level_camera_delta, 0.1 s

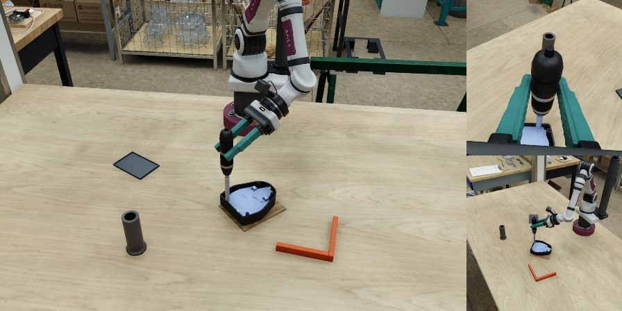R -21 598 820, -74 48 -47, -54 -1 84, 31. Camera 795, 0 60 80, 100 0 0

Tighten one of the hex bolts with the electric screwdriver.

R500500500500500500469
